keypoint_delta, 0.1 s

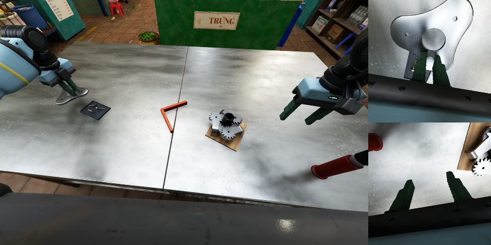R 343 311 236, 0 100 0, -97 0 24, 62. L -482 381 433, 0 100 0, 34 0 94, 13. Base. Camera 462, 0 82 58, 100 0 0

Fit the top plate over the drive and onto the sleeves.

R499500500 L500498499494500489503500513 B500485501
